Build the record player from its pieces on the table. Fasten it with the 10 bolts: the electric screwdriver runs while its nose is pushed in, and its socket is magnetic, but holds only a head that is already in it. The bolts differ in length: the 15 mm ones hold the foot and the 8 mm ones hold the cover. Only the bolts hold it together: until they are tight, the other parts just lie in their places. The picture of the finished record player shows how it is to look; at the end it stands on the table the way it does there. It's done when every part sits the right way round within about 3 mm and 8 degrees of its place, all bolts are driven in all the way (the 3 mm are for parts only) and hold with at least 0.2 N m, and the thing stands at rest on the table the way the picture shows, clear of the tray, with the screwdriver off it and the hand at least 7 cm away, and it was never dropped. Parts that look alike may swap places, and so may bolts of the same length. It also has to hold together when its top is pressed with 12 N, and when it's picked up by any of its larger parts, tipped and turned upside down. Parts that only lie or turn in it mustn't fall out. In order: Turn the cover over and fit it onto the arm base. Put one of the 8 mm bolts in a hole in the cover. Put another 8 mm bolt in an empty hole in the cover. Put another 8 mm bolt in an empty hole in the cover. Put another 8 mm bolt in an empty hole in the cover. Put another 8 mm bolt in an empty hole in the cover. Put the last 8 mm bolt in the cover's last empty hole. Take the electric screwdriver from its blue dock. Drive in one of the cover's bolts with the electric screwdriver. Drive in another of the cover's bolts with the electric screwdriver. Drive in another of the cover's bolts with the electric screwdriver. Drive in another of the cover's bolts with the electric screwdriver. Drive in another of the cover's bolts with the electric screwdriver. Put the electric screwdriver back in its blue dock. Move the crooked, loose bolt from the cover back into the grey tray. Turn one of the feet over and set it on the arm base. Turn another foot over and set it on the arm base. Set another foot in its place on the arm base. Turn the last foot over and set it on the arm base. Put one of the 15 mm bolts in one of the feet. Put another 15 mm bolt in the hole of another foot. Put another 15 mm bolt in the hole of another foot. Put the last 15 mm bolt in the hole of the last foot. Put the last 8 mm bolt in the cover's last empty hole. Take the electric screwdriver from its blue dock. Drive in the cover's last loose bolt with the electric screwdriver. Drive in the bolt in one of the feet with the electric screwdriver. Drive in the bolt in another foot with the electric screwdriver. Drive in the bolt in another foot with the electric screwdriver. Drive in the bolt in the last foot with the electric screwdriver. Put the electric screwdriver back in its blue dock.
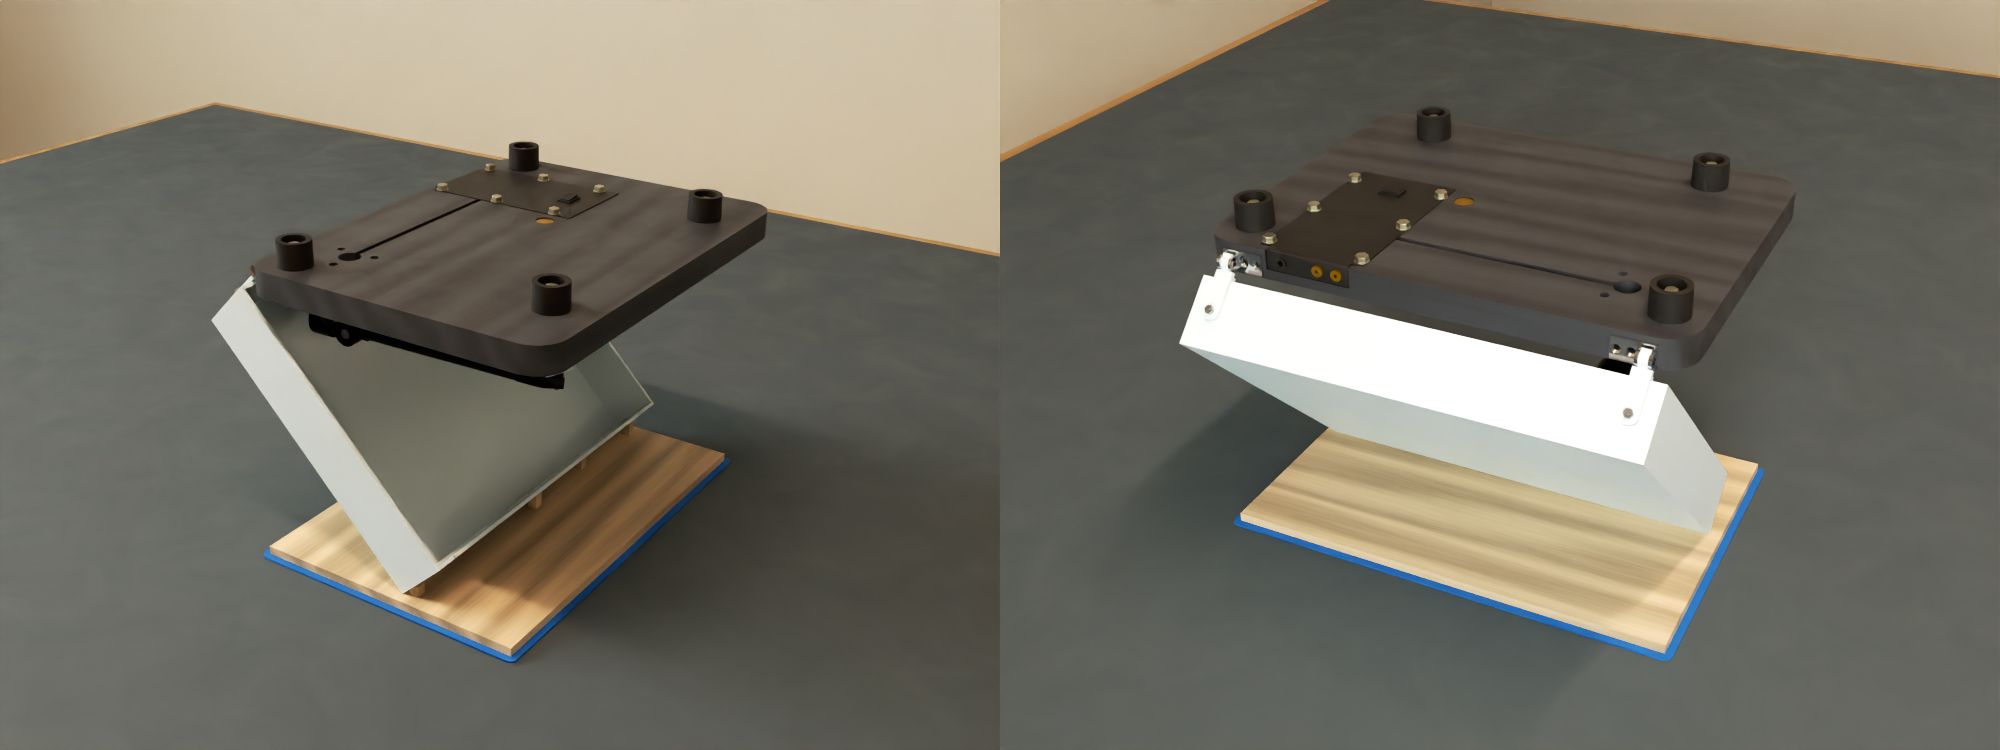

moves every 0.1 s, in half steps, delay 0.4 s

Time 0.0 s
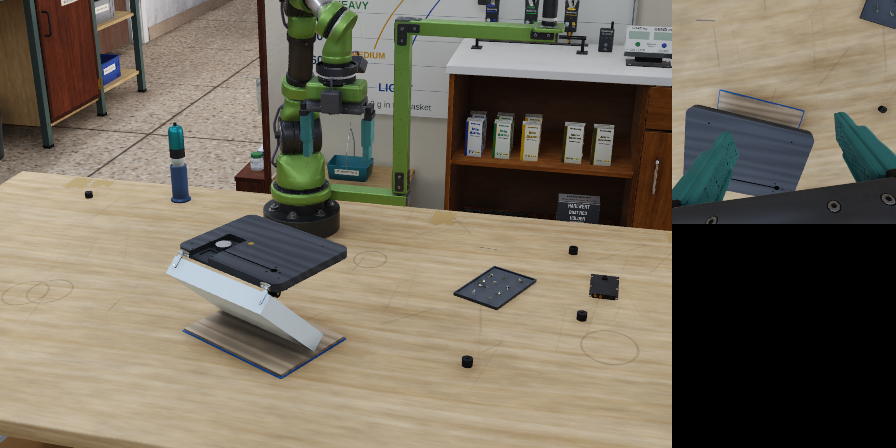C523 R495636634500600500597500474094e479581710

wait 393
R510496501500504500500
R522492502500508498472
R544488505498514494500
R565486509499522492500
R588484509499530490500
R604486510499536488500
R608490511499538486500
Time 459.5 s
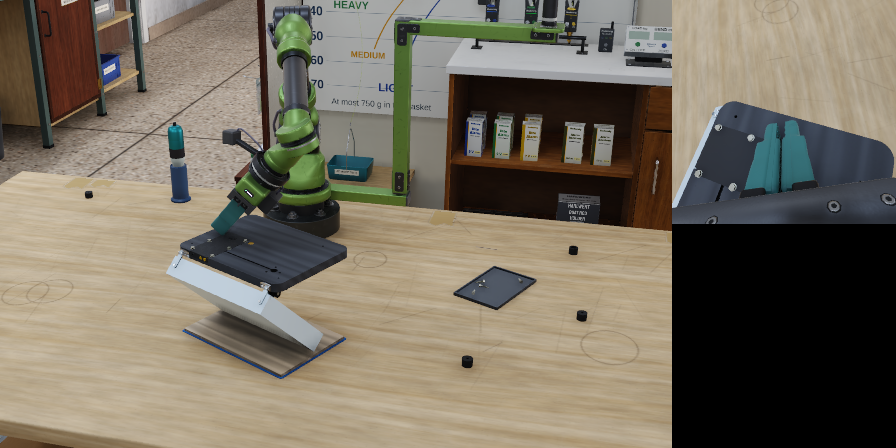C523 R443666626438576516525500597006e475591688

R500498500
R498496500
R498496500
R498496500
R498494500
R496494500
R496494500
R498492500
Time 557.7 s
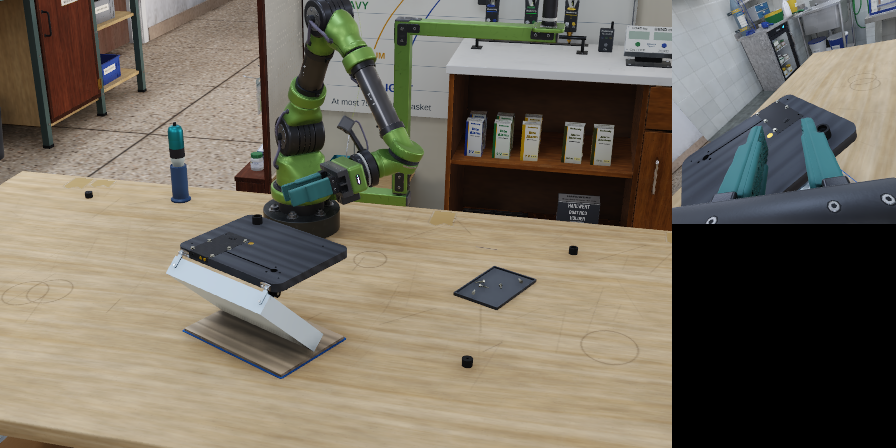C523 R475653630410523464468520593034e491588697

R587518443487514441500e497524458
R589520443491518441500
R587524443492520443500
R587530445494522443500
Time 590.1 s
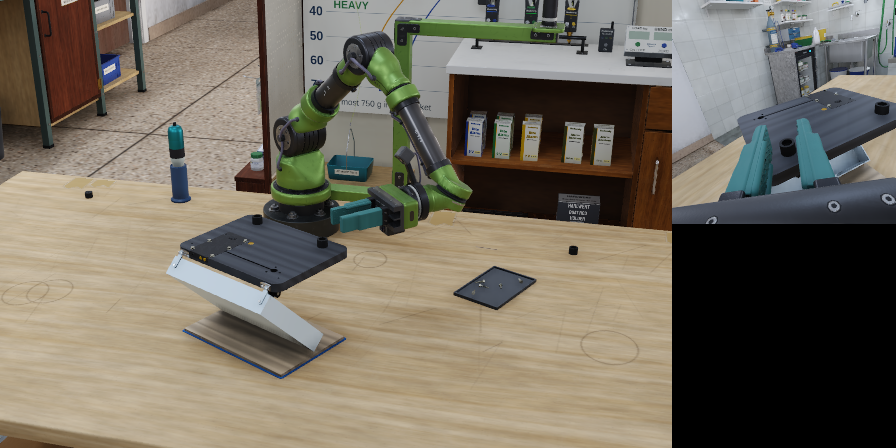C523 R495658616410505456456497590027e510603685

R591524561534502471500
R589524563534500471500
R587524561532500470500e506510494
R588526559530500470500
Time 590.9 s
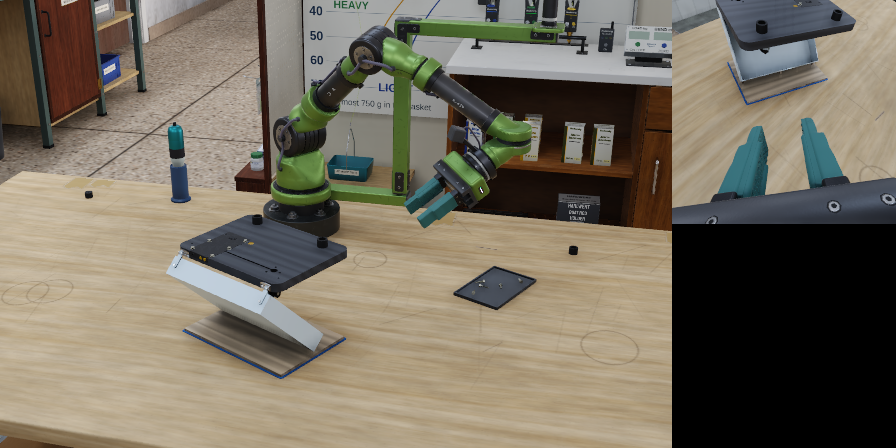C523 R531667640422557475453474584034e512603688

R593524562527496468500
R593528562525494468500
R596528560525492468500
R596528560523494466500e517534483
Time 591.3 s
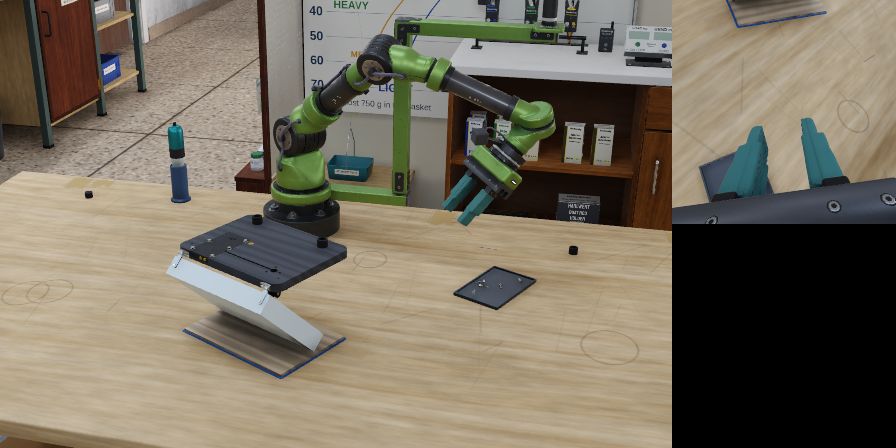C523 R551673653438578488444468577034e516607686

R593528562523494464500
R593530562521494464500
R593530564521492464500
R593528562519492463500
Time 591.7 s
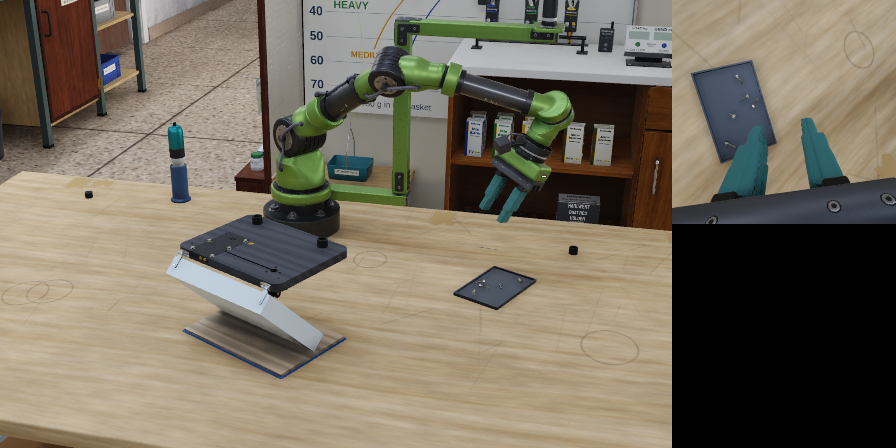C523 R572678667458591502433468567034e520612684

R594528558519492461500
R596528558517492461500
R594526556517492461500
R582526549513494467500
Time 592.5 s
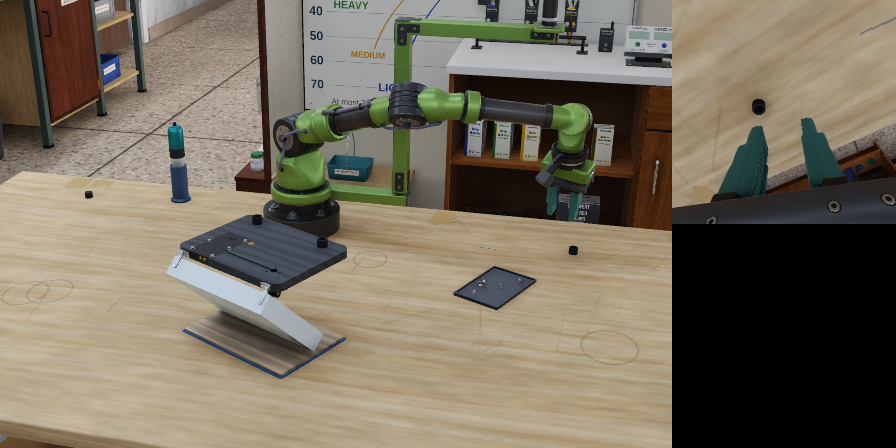C523 R611690693508596528415492552034e529628681

hold
hold
hold
hold
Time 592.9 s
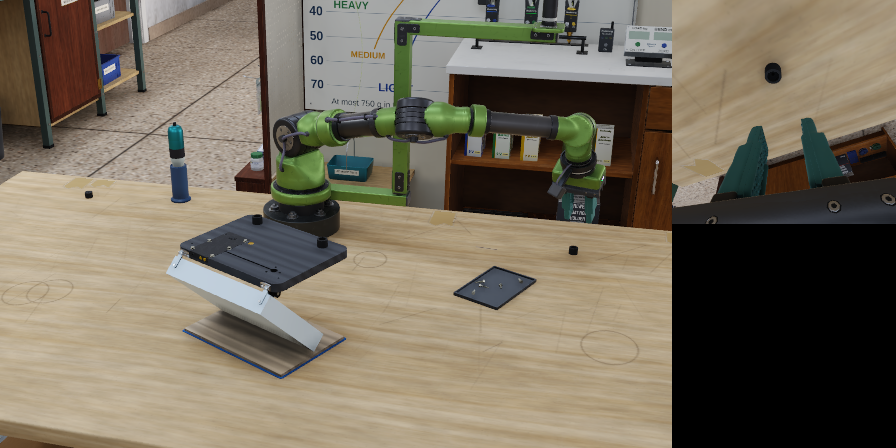C523 R620693698518593532413500550034e532634681

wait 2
R498506496
R497514492
R493526485
R489534481
R488542479
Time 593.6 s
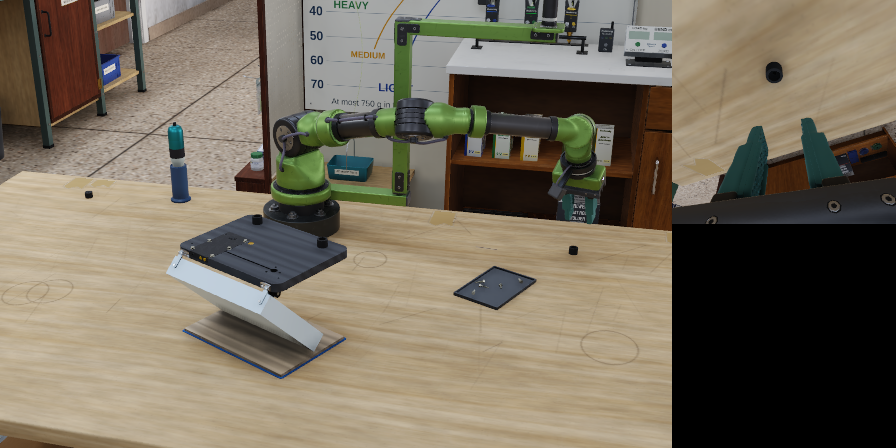C523 R620694698519593532413500550034e532635681

R488544479
R491540483
R497532492
R498522496
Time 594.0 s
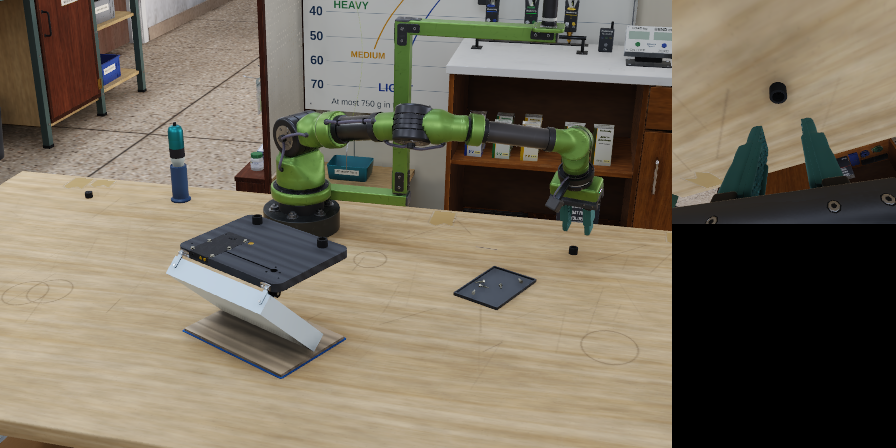C523 R619700695519593532413500550034e531637679

R500512498
hold
hold
R500500500500500500466
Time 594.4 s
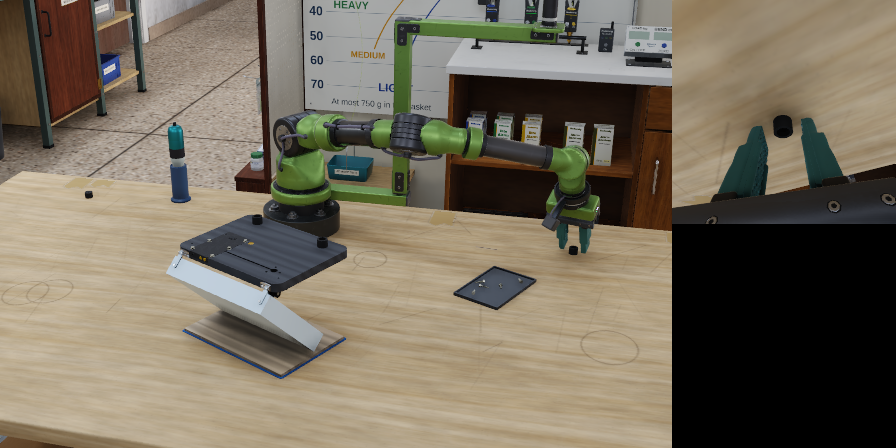C523 R617708692519593533413500550034e530640677

hold
hold
hold
hold
hold
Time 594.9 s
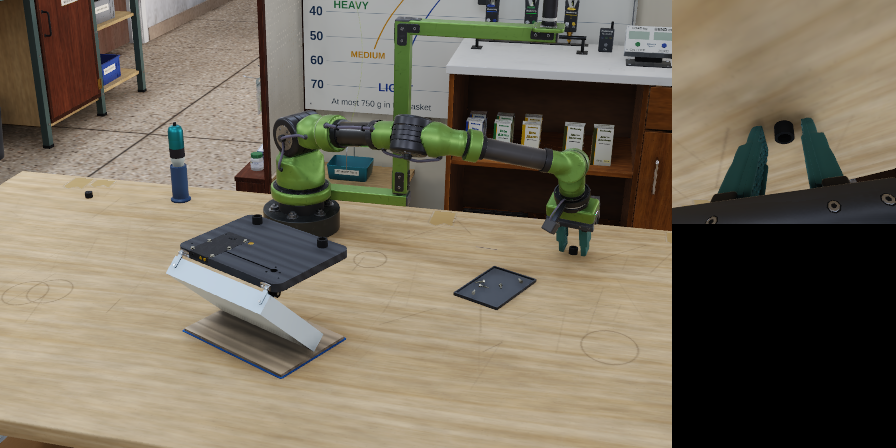C523 R617709692519593533413500550034e530641676

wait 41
R500496500
R498486500
R496470498
R492450495500502502500
R485430491500506504500
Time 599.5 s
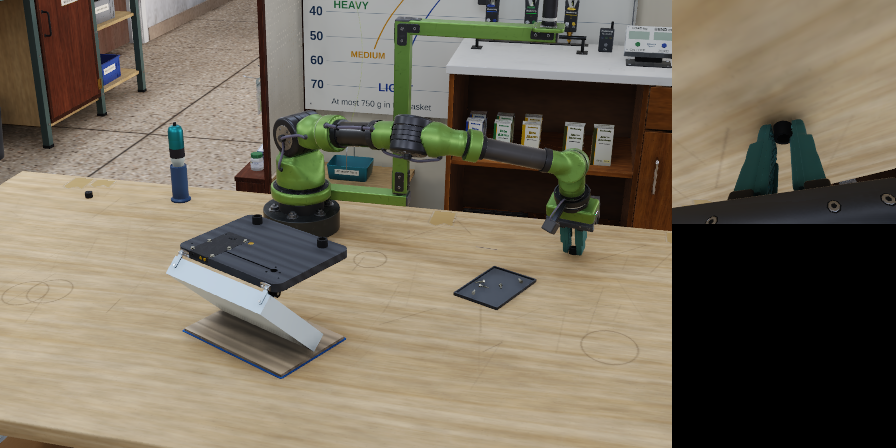C523 R617709692519593533413500550017e530641676

R475414486500514506500e474452496
R468408479501522510500
R458408471501530514500
R447414462501538518500
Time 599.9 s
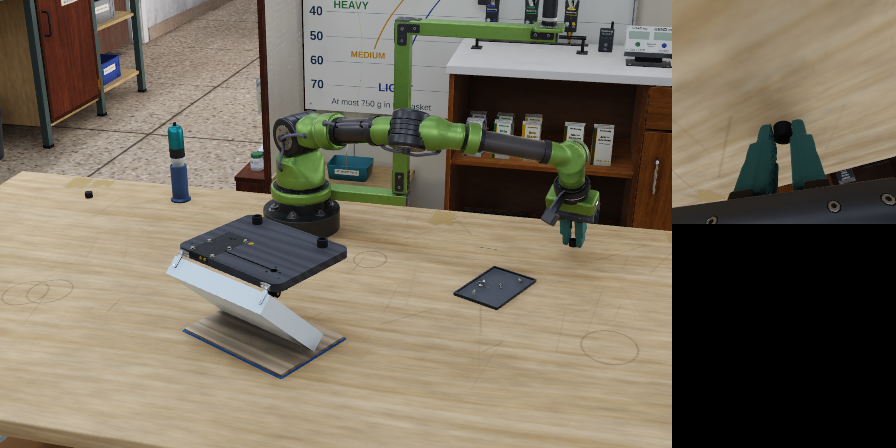C523 R616702691519593532414500551017e529637676

R439422457498544520500
R434432451498548522500
R430440444498550522500
R425450438498552522500
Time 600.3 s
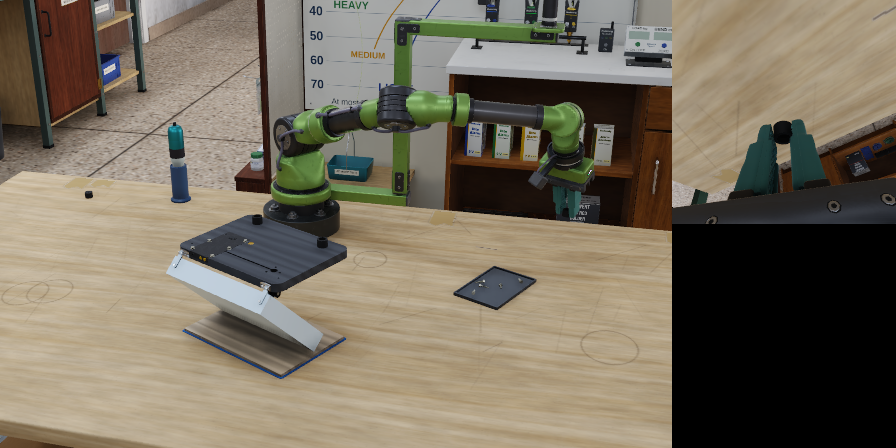C523 R609683686517594529423494564017e522625676

R421456436496554520500e448462500
R419462435494554520500
R417464435494554520500
R415468435495556518500
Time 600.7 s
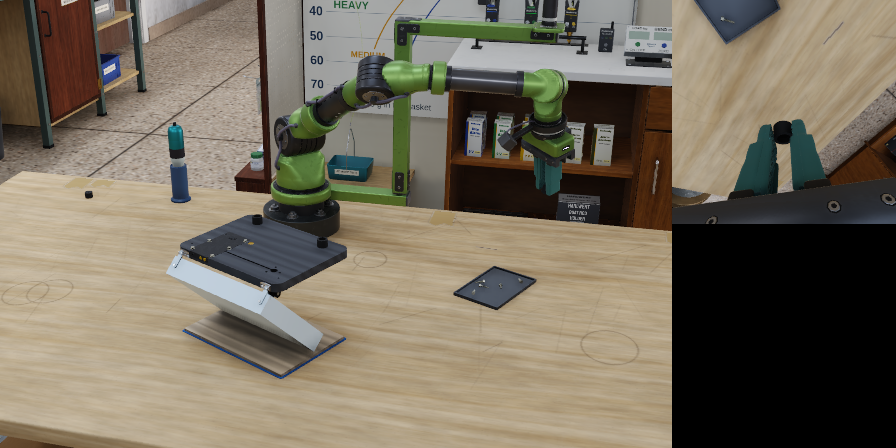C523 R596668676512597523451486586017e512613677

R411474435493558515500
R411478435491556515500
R413482433491556515500
R413484431491556515500
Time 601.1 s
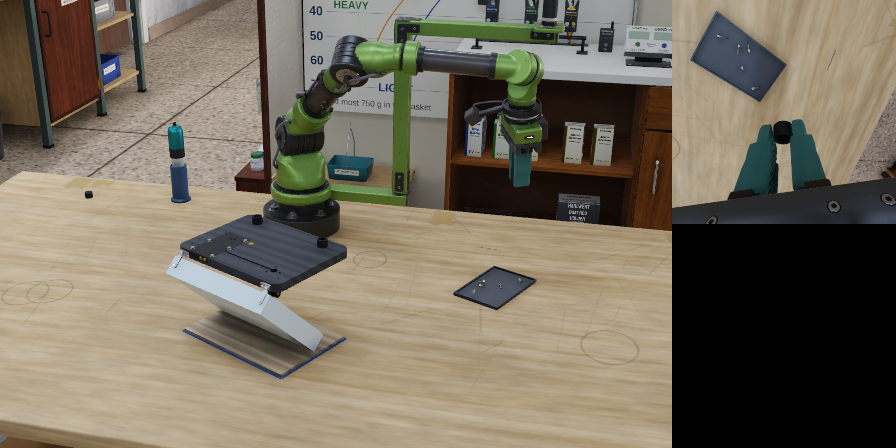C523 R578659662506599516492485598017e501604678

R411488429489556513500e465486507
R409490431487558511500
R409492433487558509500
R409496433487556509500
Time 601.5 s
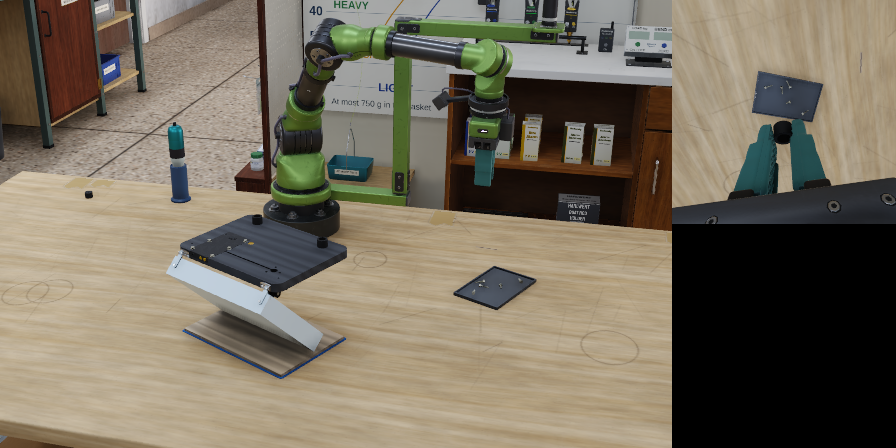C523 R559654648501600508535492593017e491598681

R407500430485556507500
R405504428483556507500
R407504430483556507500
R409504433484556505500
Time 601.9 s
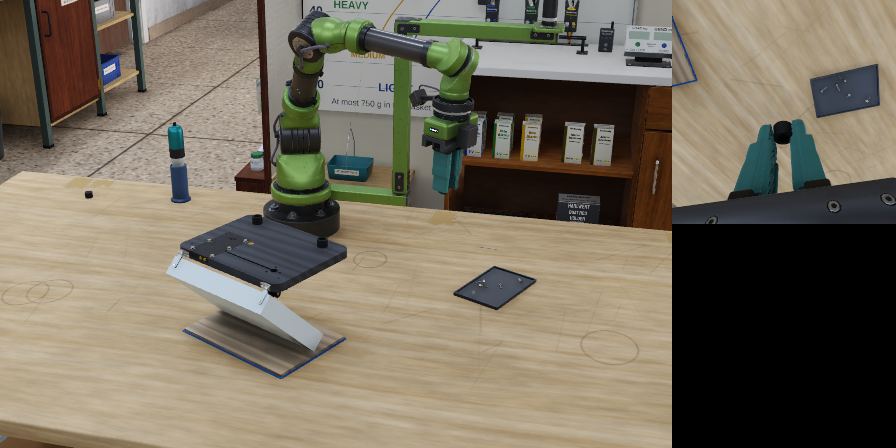C523 R539652633494600501572503570017e484595683

R411506433482558503500e475508488
R413508433480558502500
R413508433480556500500
R413508435478556500500
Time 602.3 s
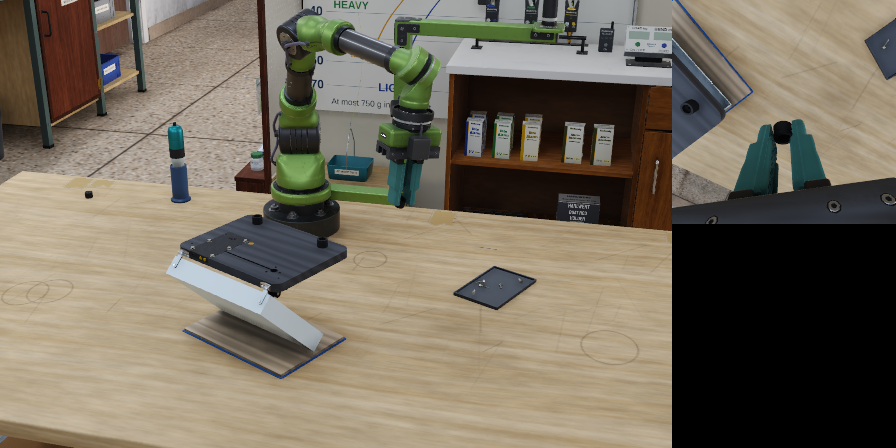C523 R519652618488599493593514533017e479594683

R413512433478556498500
R415518433476556498500
R415524433476554496500
R421526440478550496500
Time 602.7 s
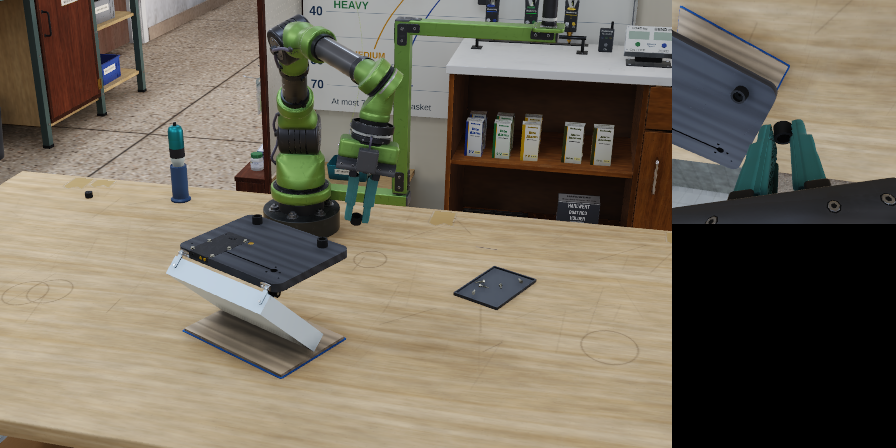C523 R500654603482597486598516489017e474596680

R432528448480542496500
R449526460484530497500
R466520473492516499500
R481514486496508500500
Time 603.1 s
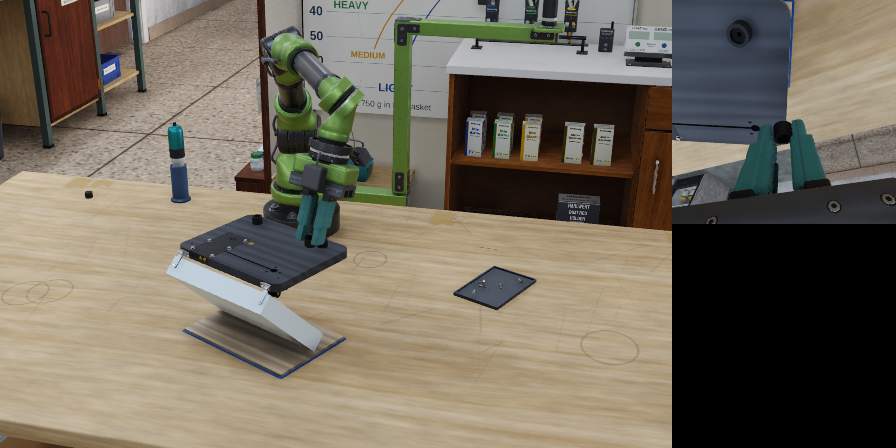C523 R481657589477595479584509447017e471601675

hold
R500502498
hold
R500500500
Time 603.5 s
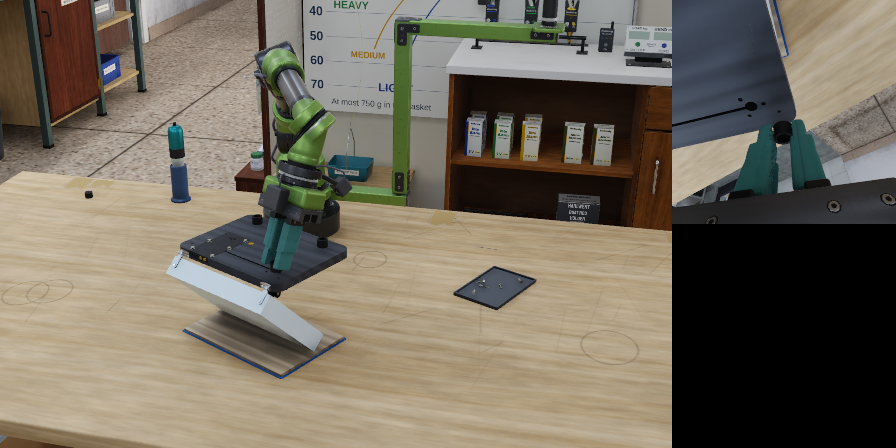C523 R469663580473593475570501428017e468606670

hold
hold
hold
hold
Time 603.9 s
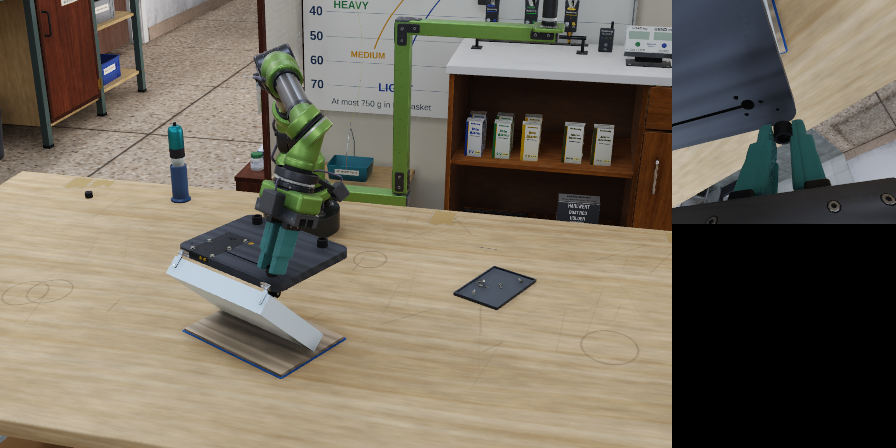C523 R468664579473593474569500427017e468606670

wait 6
R502500502
R506504506e492496503
R509510511
R509514511
R507512509
R506508506
R502504502
R500502500
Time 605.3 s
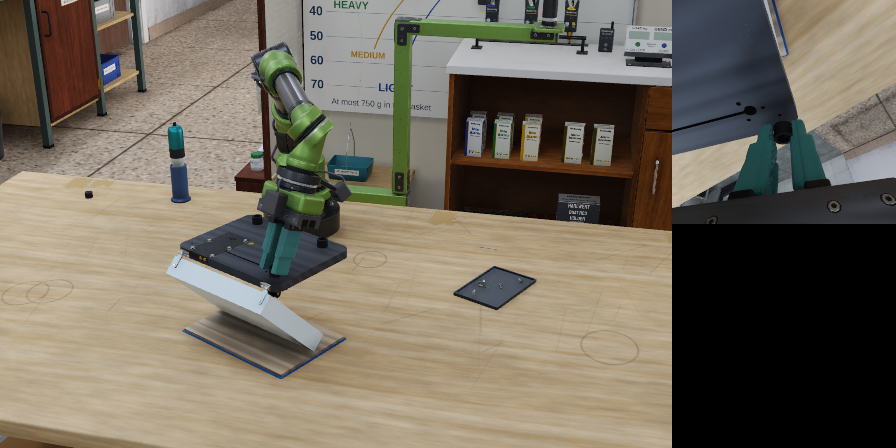C523 R470665580473593474569500428017e467606671

hold
hold
hold
R500502500500500500515
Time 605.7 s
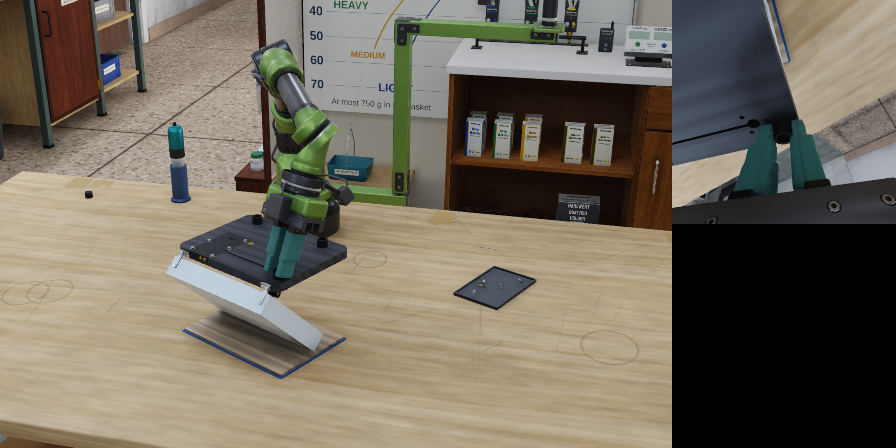C523 R471667582473593474569500427017e467605672

R500502500500500500509
hold
R500500500
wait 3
R500492500
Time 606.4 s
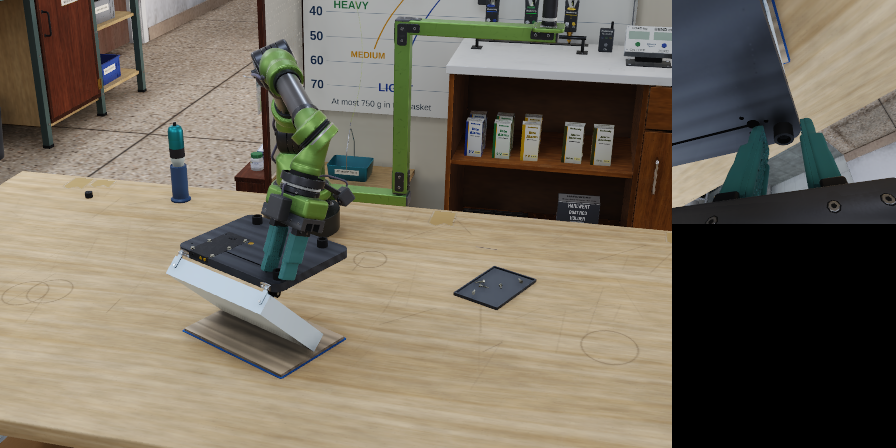C523 R471667582473593474569500427032e467605671

R498480498
R493472493
R487470489
R489480491
R496492496
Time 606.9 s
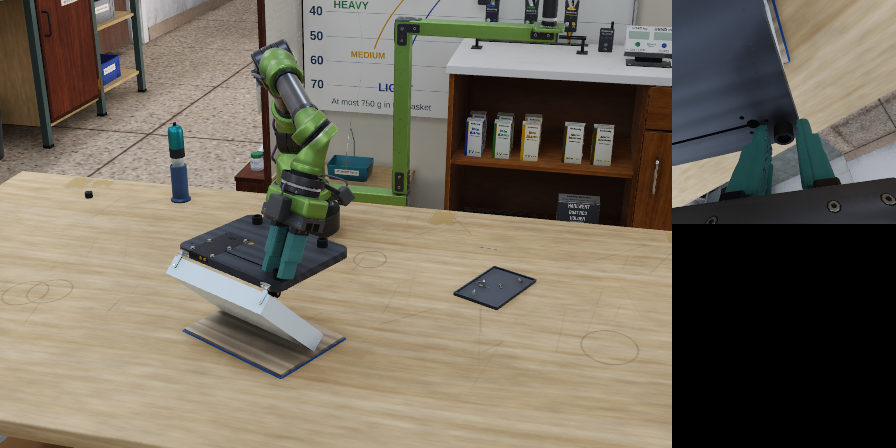C523 R471666582473593474569500427026e467605672

hold
R500500500
hold
hold
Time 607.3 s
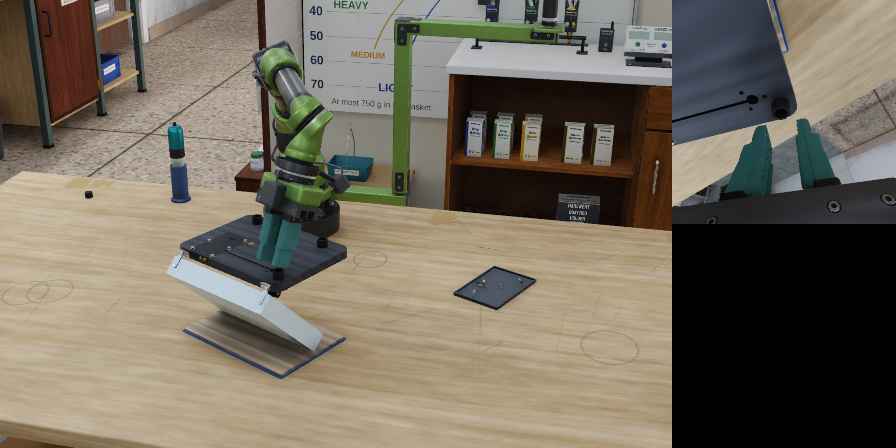C523 R469661580473593474569500427026e468605671

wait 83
R498498502
R496490506
R489480515500502500500
R479468532500508498500
R470460550498512494508
R461460565499516492500
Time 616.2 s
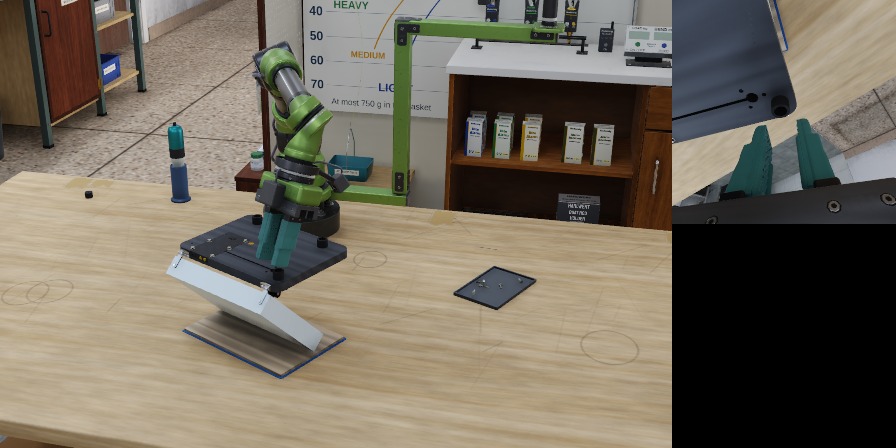C523 R469660580473593474569500427026e468605671

R450462578501520492500
R445468588501522492500
R443476592501522492500
R441480592501522492500
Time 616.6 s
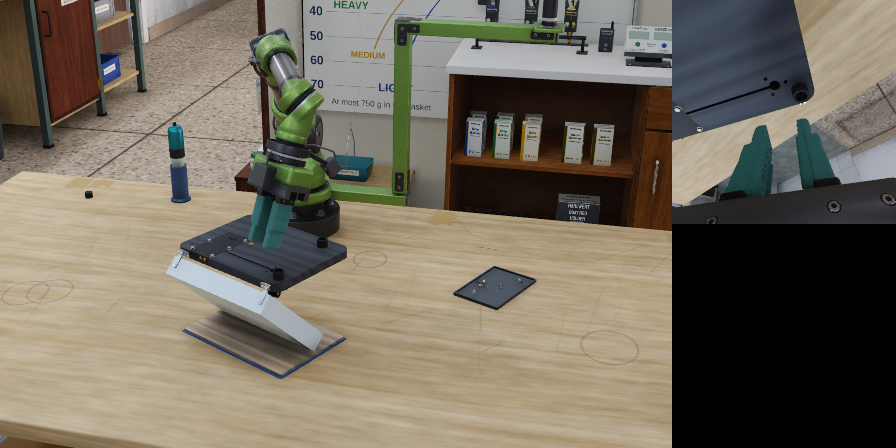C523 R465654587473593475565498424026e465599678

R441482590501524492500
R443486588500524494500
R443490590500522494500
R445496592502520494500
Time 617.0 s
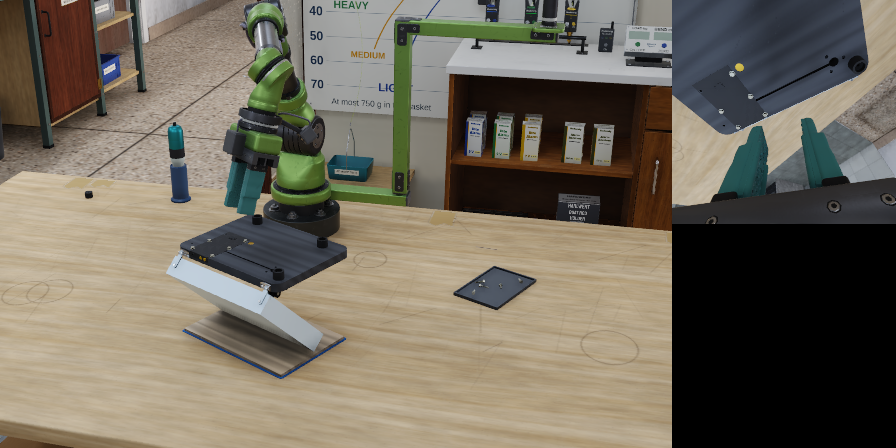C523 R453647605475594478553494415034e462588695

R445500592502520494500
R443500592500522494500
R439500591500522494500
R439502591502522494500
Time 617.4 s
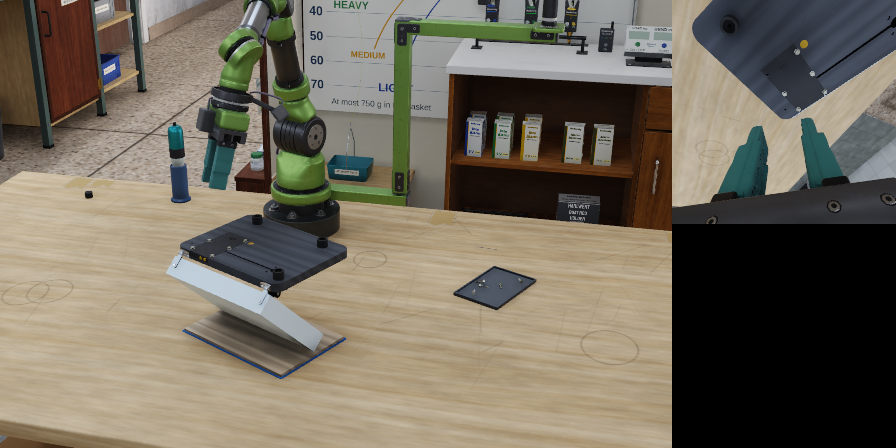C523 R441644624477596482537491408034e465581711

R439504591502522494500
R440506594502520494500
R442508594502520494500
R442508594500522496500
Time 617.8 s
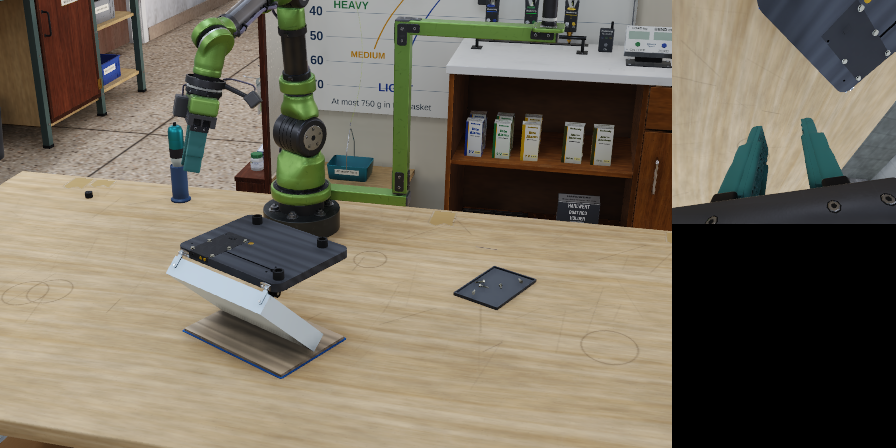C523 R428644644479597485522490403034e472579723

R443506592500522496500
R443506592502520496500
R443508592502520496500
R441510592502522496500
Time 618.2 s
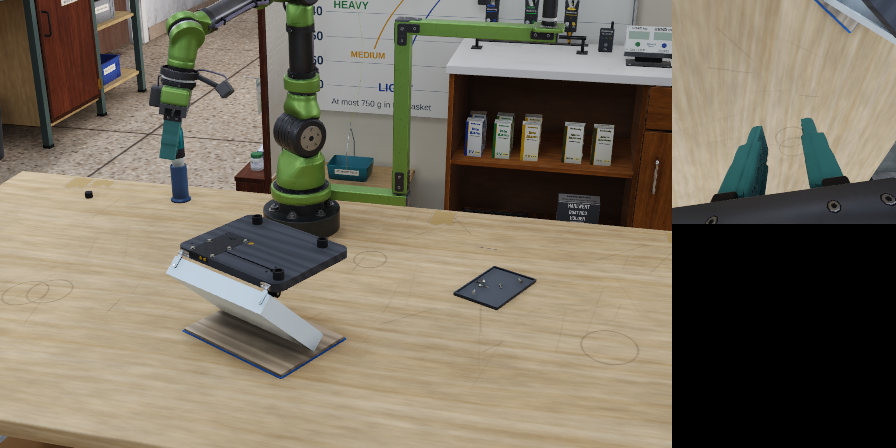C523 R415645664481598489506490401034e477579728

R439514591502522496500
R441516592502520496500
R441516592502520498500
R439516589502520498500
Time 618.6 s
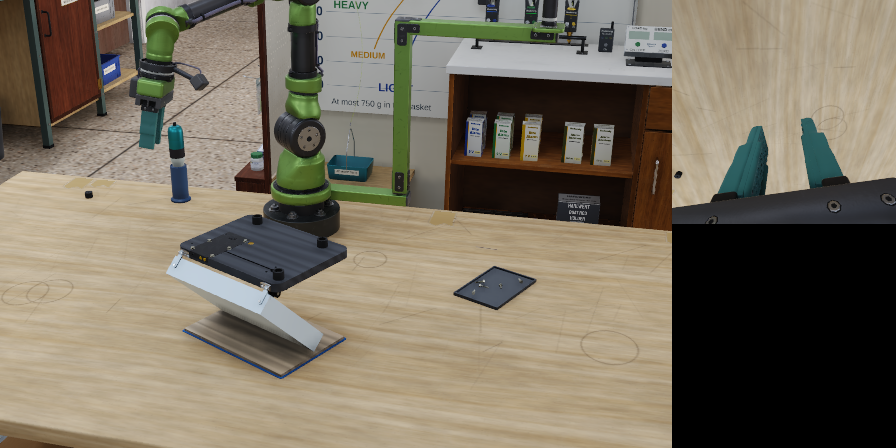C523 R403647684483598492490490401034e477579730

R439518587502522498500
R443522588502522498500
R443526588502520498500e443510485
R441526588502520498500
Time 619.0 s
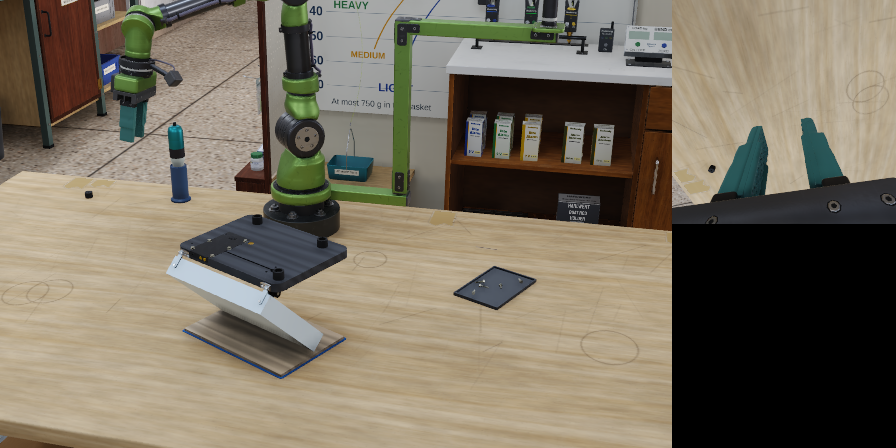C523 R390650704485599496474492404034e472579728

R441526586502520498500e430520476
R443530592502522498500
R445534588504520498500e420532476
R447538588504520498500e414542473
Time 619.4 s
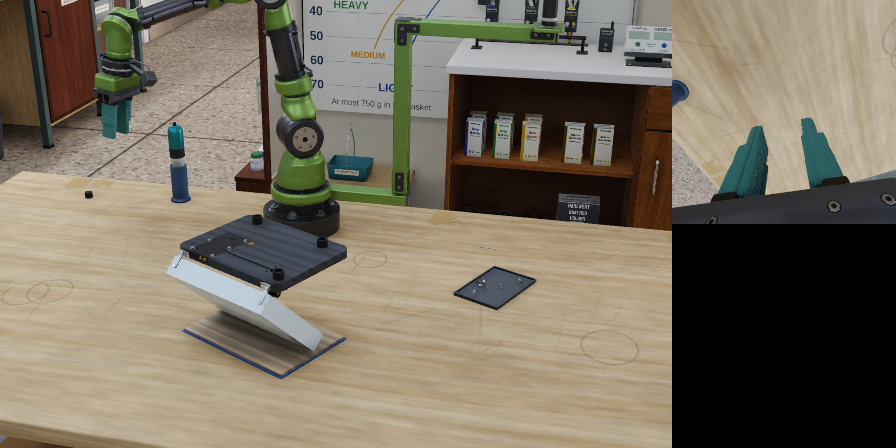C523 R377655724487599499459494409034e460580726

R445542584502520500500e410552475
R447548582502520500500e409562485
R449552580504520500500e410570491
R452558576502520500500e412580499
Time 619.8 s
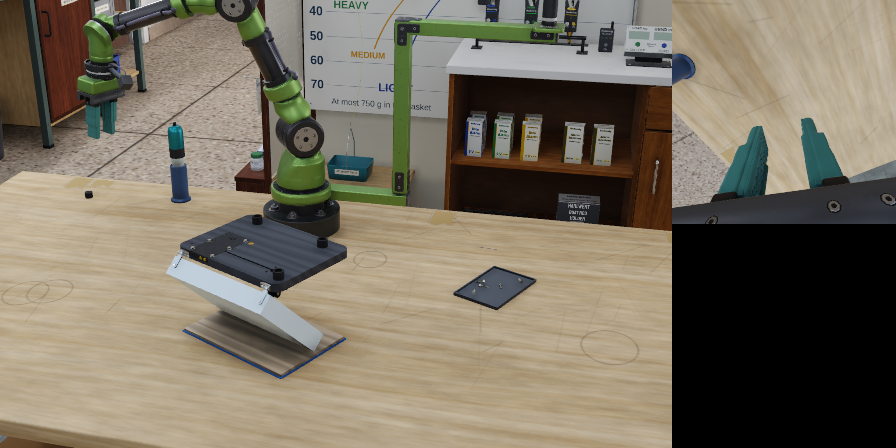C523 R365661743489599503445496417034e444586722

R454566573502518500500e417588507
R459576563502514500500e427592508
R464582551502512502500e437592509
R471580538502508502500e451584506
